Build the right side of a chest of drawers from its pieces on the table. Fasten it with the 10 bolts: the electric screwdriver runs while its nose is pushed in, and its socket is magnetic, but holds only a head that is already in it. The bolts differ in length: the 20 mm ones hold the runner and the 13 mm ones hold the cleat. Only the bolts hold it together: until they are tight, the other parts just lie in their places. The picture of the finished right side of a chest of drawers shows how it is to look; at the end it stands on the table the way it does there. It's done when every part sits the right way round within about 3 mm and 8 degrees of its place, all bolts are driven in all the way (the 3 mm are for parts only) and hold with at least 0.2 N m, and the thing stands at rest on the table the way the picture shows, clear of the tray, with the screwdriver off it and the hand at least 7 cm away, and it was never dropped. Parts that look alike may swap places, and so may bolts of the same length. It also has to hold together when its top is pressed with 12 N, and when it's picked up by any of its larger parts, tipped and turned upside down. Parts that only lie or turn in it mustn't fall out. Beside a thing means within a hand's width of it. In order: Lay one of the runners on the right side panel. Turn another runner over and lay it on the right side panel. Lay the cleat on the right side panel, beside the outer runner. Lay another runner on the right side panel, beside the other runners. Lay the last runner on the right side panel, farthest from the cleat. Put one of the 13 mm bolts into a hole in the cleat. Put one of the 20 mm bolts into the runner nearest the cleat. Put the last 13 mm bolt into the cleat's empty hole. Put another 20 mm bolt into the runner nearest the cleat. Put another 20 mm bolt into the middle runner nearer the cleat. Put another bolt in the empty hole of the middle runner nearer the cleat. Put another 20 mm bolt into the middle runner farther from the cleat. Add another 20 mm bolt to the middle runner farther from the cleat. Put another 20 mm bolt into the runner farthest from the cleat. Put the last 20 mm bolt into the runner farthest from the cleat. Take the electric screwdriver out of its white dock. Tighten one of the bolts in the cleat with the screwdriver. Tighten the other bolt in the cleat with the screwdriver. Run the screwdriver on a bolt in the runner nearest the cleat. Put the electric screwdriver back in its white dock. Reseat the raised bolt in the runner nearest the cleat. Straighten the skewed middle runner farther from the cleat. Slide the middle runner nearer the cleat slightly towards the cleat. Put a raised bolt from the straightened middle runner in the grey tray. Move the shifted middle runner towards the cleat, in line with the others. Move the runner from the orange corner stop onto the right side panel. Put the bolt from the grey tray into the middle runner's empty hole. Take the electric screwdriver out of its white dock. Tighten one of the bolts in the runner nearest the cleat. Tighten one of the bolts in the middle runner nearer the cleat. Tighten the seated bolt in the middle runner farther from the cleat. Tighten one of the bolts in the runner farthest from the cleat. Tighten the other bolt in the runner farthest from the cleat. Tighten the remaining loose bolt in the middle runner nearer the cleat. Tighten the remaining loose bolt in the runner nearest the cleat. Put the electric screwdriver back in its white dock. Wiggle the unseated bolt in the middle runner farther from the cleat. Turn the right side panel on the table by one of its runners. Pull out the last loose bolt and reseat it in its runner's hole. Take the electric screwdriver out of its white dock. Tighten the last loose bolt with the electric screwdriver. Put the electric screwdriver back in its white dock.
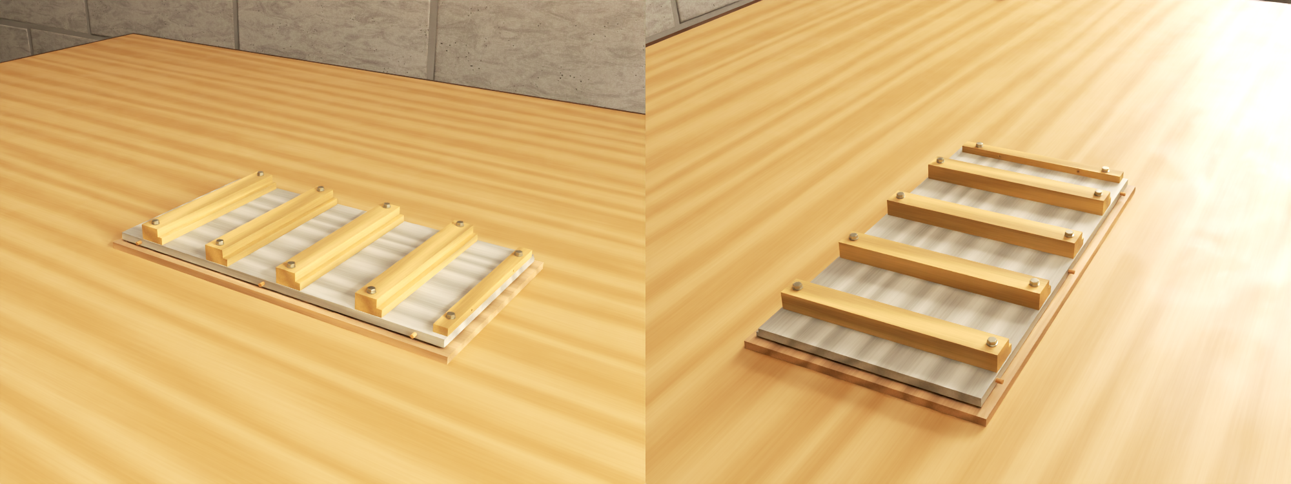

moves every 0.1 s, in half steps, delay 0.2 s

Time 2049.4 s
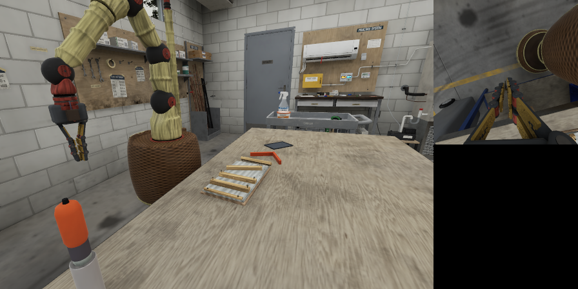C517 R375559412501600500563499578006e413420479

hold
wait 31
R504498501
R515496499500502500500
R533496498
R558494494500504500500
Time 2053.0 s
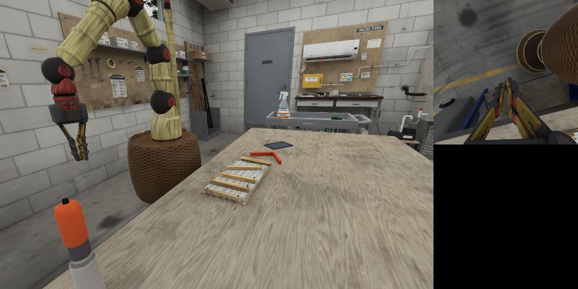C517 R376559412501600500563499578006e414420480

R578494493498506499500
R594494489498506499500
R603494488500508500500
R608496486501508498500
R608496486499508497500
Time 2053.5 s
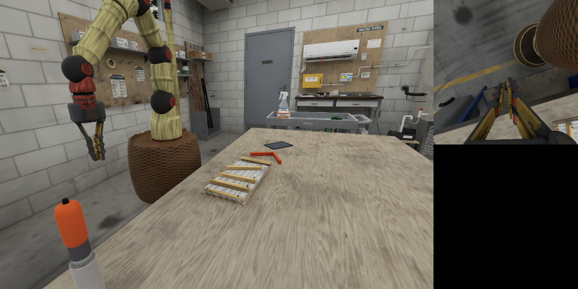C517 R395559409500600500566500575006e420419482

R608496486499508497500
R610494486499508497500
R609494488500508496500
R606494491500508496500
R603492499499508497500
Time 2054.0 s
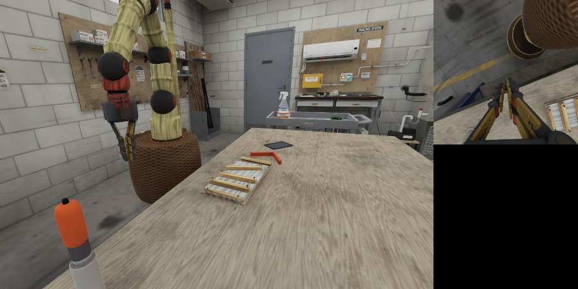C517 R424558405500600500572500569006e427418482

R601494511499508497500
R598498523500508496500
R596502534500510496500
R594500546499512497500
R592500556501512498500
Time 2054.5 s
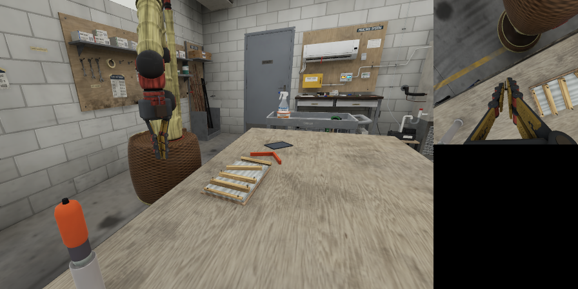C517 R452558407500600499577500564006e434418482

R592498563501510496500
R592500563501510496500
R590500562501512496500
R590500560501512496500
R589498558501512498500
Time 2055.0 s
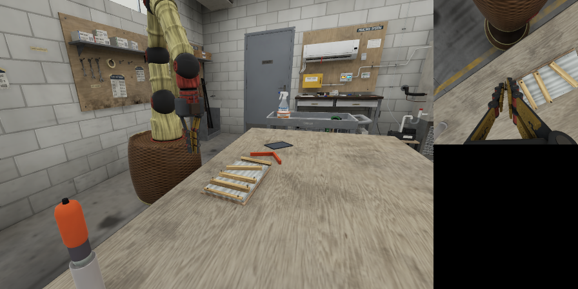C517 R476558422500600499583501555006e439418488

R589498558501510498500
R589500558501510496500
R589502559501512496500
R590502560503512497500
R592500563503512497500
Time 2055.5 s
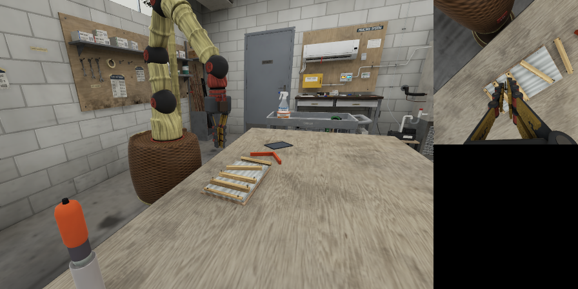C517 R501559437500600498589501546006e445418490

R588502566501512496500
R582504570501512496500
R574508575503512499500
R569510578503512499500
R566512581501512496500
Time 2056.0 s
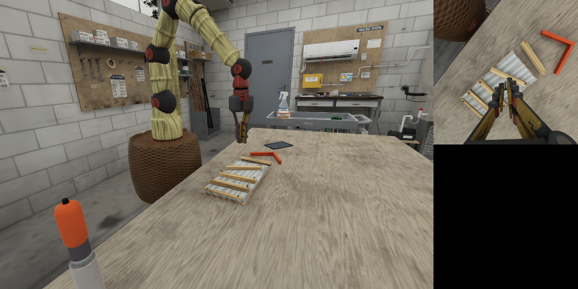C517 R524560455500600499593500536006e455420492

R563510582501512496500
R562508586501512496500
R563508586503512499500
R562510586503512499500
R562510584503512499500
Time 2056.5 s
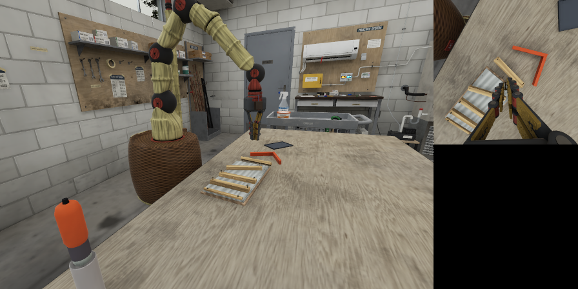C517 R542564477501600498597500525006e466423496

R563508582503512497500
R563508582503512497500
R565508583501512498500
R567508583501512498500
R567506583503514499500
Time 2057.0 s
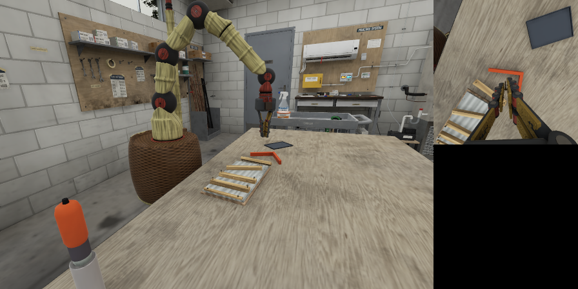C517 R559567499500600499599500514006e479428503

R565506583503514499500
R563508582501512496500
R557512580501510496500
R550516571503508499500
R544524559503506499500
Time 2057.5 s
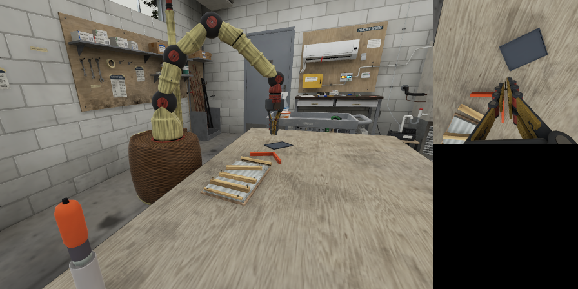C517 R577570522500600498600500503006e492436512

R534534545
R524540537
R522542532
R521540529
R518536526
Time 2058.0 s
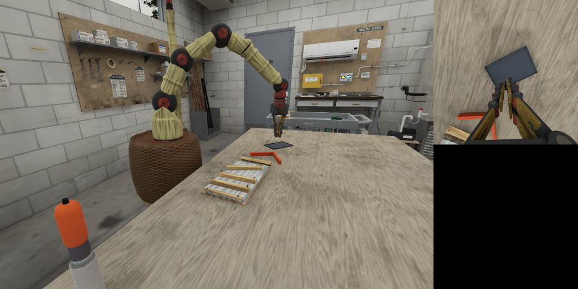C517 R587579536500600499600500499006e503445520

R513530522
R507520515
R503510510
hold
hold
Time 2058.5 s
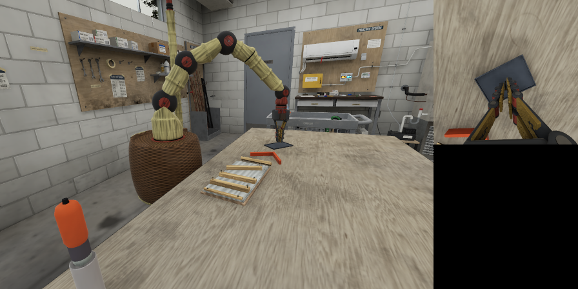C517 R591587542500600499600500499006e510453524

R498496499
hold
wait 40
R496500499
R497506497
R495512496
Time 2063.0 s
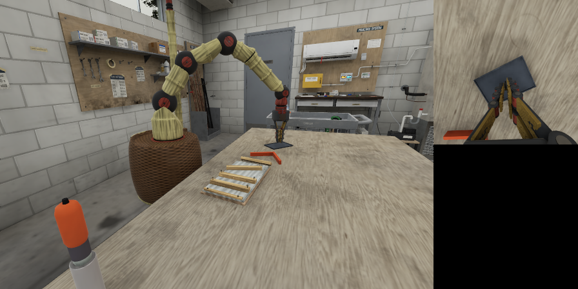C517 R591588542501600499600499499006e510454524

R495516496
R496512499
R496508499
R498504499
R496502499500500500506
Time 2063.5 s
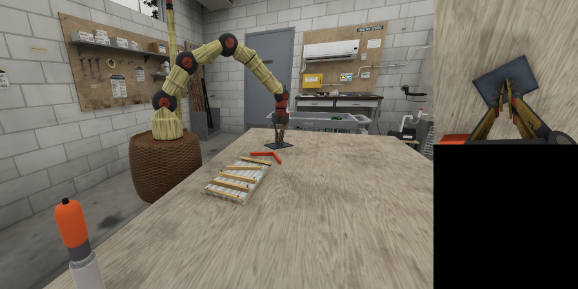C517 R591592542501600499600499499006e511455524

R498498499
hold
hold
hold
R497494501
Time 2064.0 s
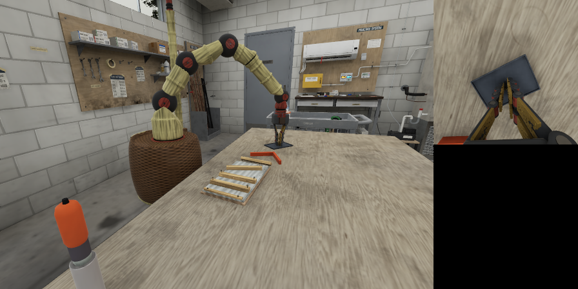C517 R591593542501600499600499499011e512456524

R496492500500500500508
R496486499
R498480499500500500513
R499472497
R498468499
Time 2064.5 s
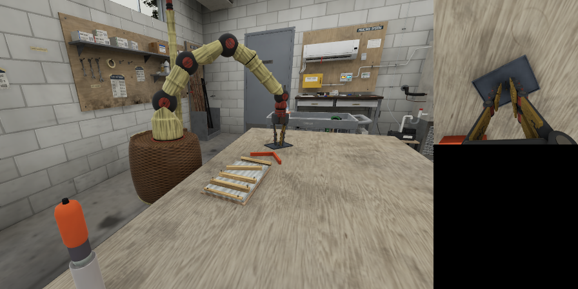C517 R591592542500600499600500499020e511455524

R498466499
R498468499
R498476499
R497484497
R496490499
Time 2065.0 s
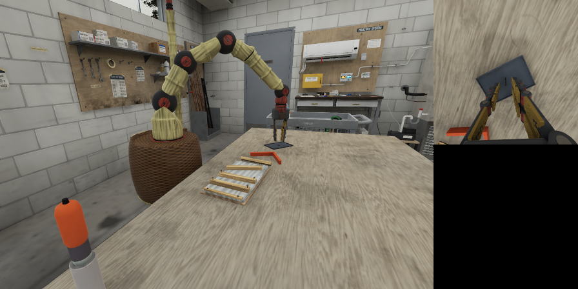C517 R591585542501600499600499499030e509452524

hold
hold
R498496499
hold
hold
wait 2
